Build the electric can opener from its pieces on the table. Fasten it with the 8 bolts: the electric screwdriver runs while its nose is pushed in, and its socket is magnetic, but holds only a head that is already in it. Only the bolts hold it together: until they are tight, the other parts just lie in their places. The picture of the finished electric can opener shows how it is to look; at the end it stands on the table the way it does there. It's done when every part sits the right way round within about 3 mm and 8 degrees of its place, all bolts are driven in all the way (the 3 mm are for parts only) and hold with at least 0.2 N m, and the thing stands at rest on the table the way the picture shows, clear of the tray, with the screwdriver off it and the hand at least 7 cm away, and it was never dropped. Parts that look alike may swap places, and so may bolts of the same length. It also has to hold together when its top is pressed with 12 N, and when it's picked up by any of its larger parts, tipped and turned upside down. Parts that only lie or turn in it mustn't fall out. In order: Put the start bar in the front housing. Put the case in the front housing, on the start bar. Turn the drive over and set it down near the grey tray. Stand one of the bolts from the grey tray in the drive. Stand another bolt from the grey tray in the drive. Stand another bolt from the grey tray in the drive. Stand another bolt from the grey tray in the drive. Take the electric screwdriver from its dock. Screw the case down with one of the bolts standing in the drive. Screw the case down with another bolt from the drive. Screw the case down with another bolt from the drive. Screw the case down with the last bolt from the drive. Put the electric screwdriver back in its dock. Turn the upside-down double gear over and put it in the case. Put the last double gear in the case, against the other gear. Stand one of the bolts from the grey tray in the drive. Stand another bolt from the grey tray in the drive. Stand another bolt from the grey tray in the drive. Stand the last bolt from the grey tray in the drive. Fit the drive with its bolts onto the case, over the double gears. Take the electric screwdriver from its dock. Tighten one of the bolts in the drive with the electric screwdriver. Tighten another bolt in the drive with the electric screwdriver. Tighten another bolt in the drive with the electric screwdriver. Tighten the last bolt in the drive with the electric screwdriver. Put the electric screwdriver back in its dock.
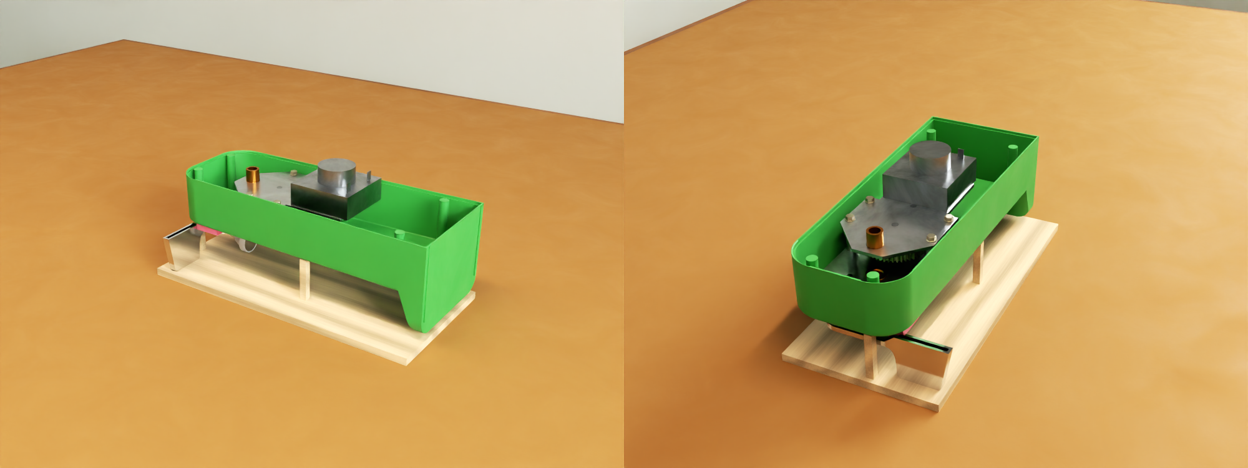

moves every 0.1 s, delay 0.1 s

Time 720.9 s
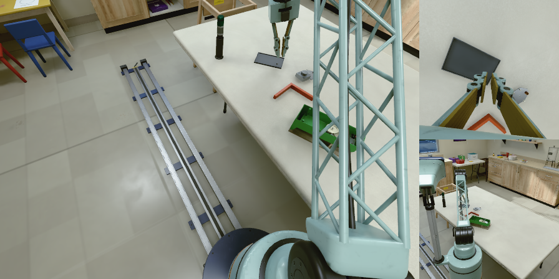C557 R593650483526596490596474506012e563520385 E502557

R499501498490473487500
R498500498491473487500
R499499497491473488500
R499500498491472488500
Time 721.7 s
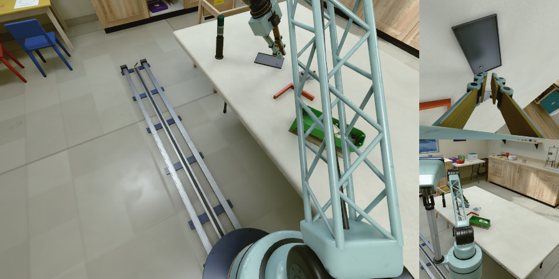C557 R592651481561579501551460576012e546517383 E502557

R499500498492473489500
R498500498492473488500
R498501498491473488500
R498501498491473489500
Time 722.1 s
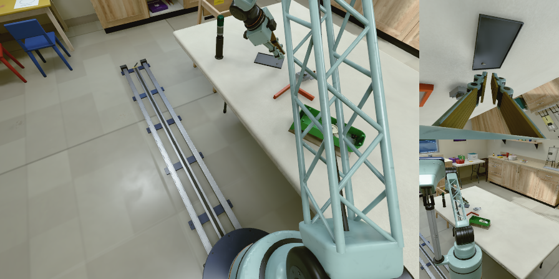C557 R592651480569570518511465593012e541511379 E502557

R499501498491473490500
R498500497491473490500
R498502498491473489500
R499502498492474489500
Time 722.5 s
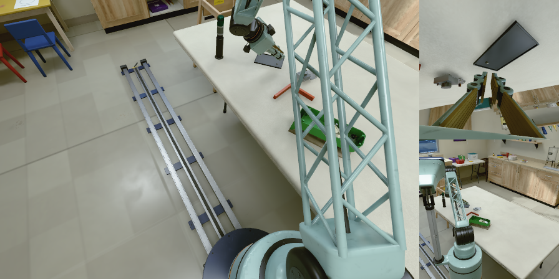C557 R591651479569562536470479593012e540506376 E502557

R499502498492475490500
R500503498492476491500
R500505499493479493500
R500508499495485495500
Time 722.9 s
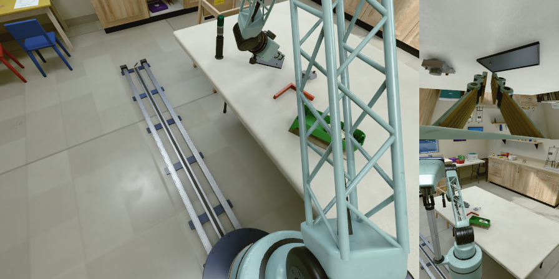C557 R591653478563558552438495579012e543503373 E502557

R500510500497491497500
R499511500498496499500
R500508500
R500504500500500500500
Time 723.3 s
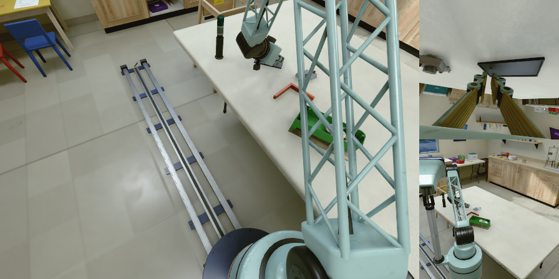C557 R591657478560558556432500573012e544504374 E502557

hold
hold
hold
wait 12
R500504500
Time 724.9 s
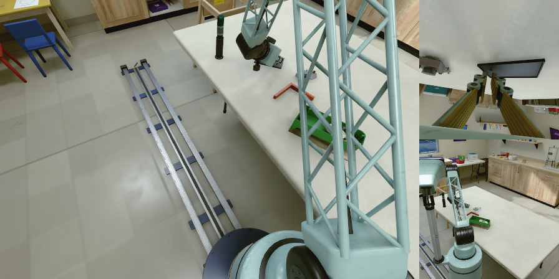C557 R591657478560558556432500573012e544504375 E502557

R499507501
R499508501
R499505501
hold
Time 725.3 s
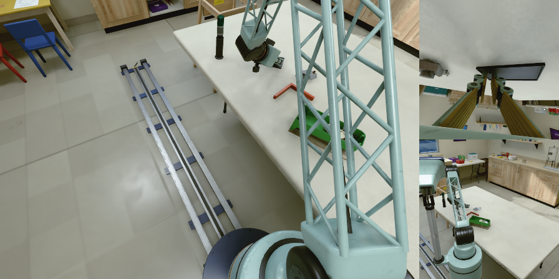C557 R590660478560558556432500573012e544506376 E502557

hold
R500500500500500500495
hold
R500501500500500500495
hold
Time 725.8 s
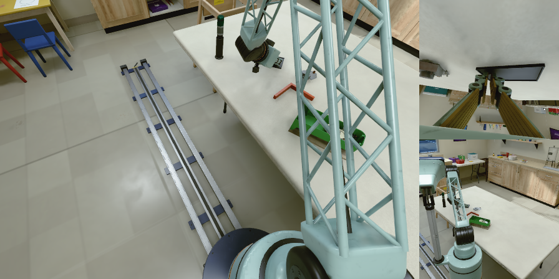C557 R590660478560557556432500573006e544507376 E502557

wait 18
R500499500
R500492500
R501483500500501501500
R503473497500505505500
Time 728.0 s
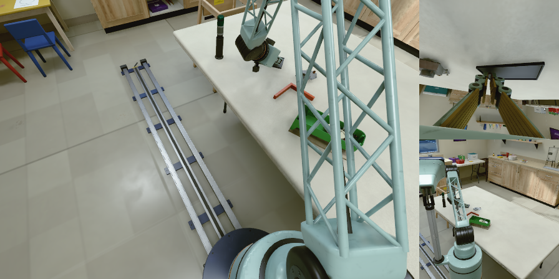C557 R590656478560557556432500574006e544504375 E502557

R508468492501510510500
R514467487502516515500
R520474483502520519500
R522482481501522522500
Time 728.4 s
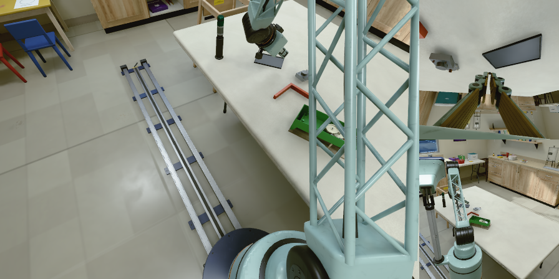C557 R595644474558567546449486585006e549492365 E502557

R522486480502522522500
R521490482502522521500
R521494483501521521500
R520496484501521521500
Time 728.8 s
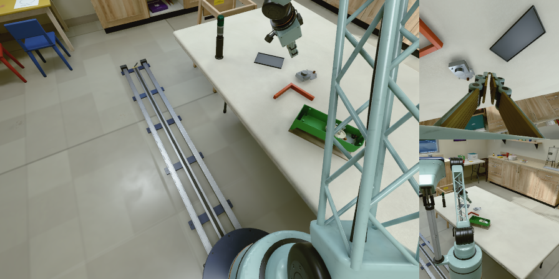C557 R604639467548582532483472595006e559484358 E502557

R520496483501521521500
R520497483502521521500
R522498482502521522500
R522501481502522523500
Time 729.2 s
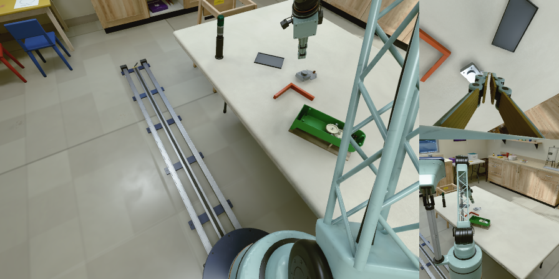C557 R612638460531592524520469593006e572481354 E502557

R522503481502523523500
R522504482502523523500
R524505482502522524500
R525508481503522524500
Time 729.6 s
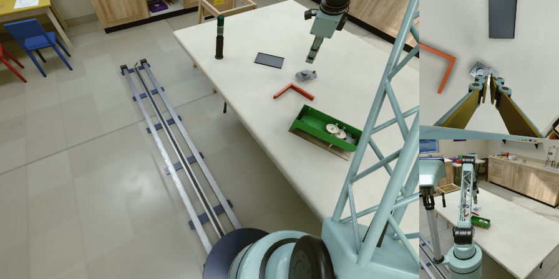C557 R621639453509597521557478579006e587480349 E502557

R525512480503523524500
R523518482502522523500
R520524486502520521500
R514529491502515516500
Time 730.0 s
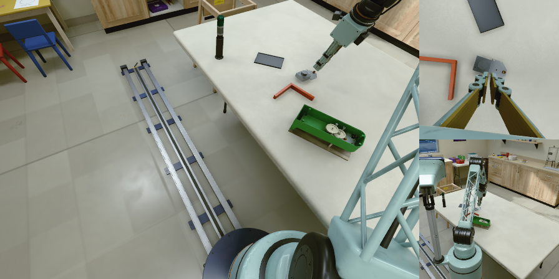C557 R631645446486596525582497557006e604484347 E502557

R507530497502509510500
R502526501501504505500
R500519503
R499510502
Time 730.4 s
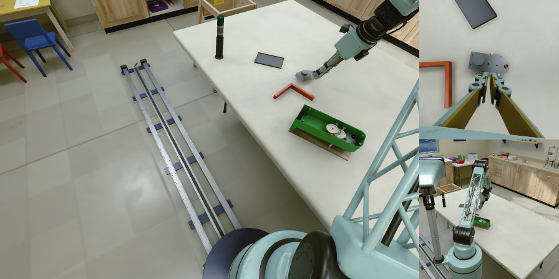C557 R633656446479594528587505549006e612491350 E502557

R499505501
hold
hold
hold
hold
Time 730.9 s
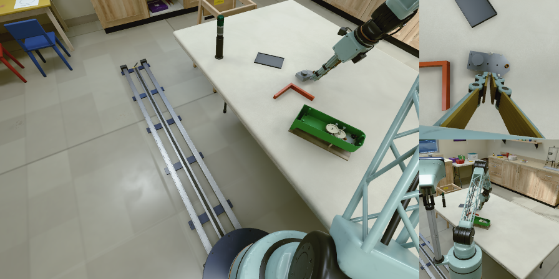C557 R633657446479594528587504550006e612491351 E502557

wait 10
R500501499
R500503498
R499504498
R499503499
R499503500
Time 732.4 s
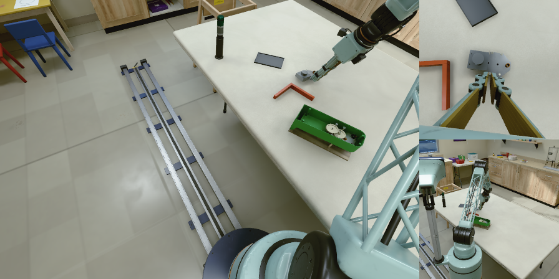C557 R632658445479594528587504550006e612492351 E502557

R500503500
R501504502
R501503503
R499502501
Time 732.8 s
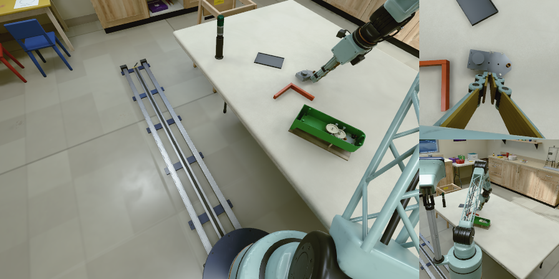C557 R633659446479594528587504550006e612493352 E502557

R497501499
R499501499
R502502500
R501501501
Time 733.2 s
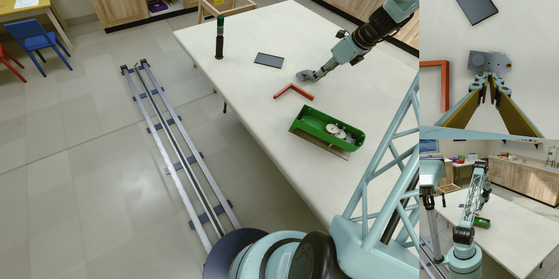C557 R632659445479594528587504550006e612493352 E502557

R498501500
R499500499
R500500498
R500500500
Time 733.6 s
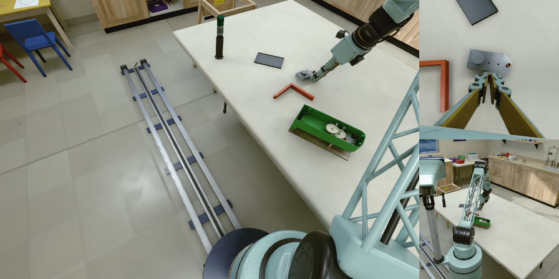C557 R632660445480594528587504549006e612492352 E502557

R499500502
R499500502
R499500500
hold
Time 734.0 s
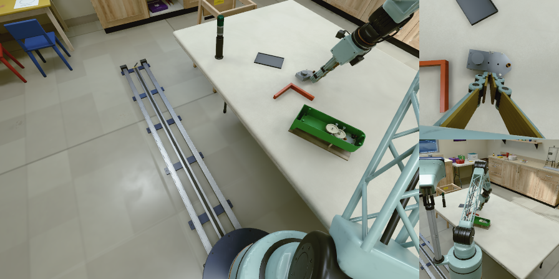C557 R632660446480594528587504550006e612493352 E502557

hold
hold
hold
hold
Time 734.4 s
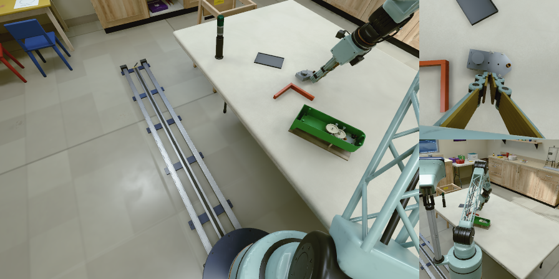C557 R632660445480594528587504549006e612492352 E502557

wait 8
R499500500500500500504
hold
hold
hold
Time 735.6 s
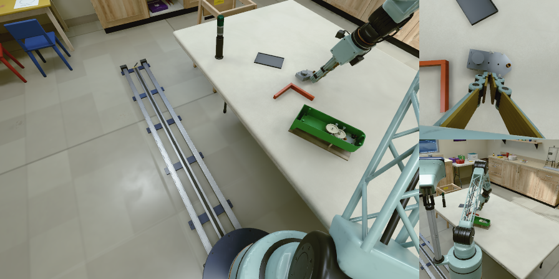C557 R632660445480594528587504549011e612492352 E502557

hold
R501500500
hold
hold
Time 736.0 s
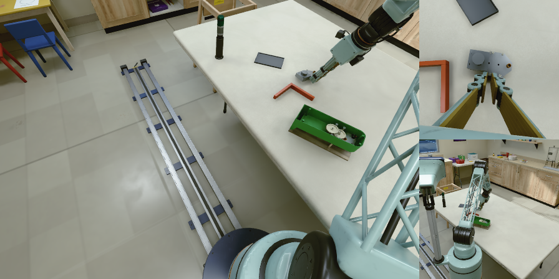C557 R632660445480594528587504549011e612492352 E502557

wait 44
R501496498
R502490496500500500540
R502485495500497500540
R501484496499492499540
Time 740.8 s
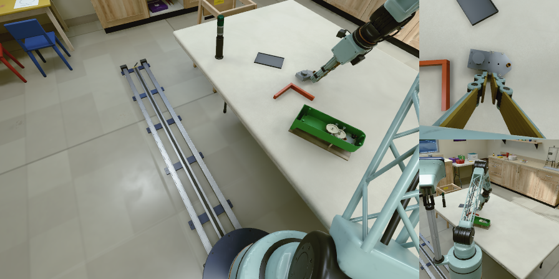C557 R633657444480594528587504550010e612490350 E502557

R499485499499485497540
R496487501499478496536
R494489504499473495500
R492491505499471494500
